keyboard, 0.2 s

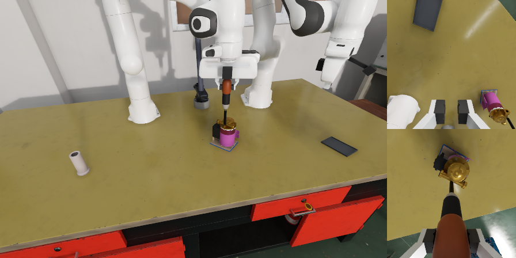R 112 268 668, 1 100 -1, 99 -1 -17, 34. L 483 271 663, 0 100 0, -65 0 -76, 14. Camera 563, -2 56 83, 100 4 0

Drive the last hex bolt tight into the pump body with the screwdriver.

R> f1 x6
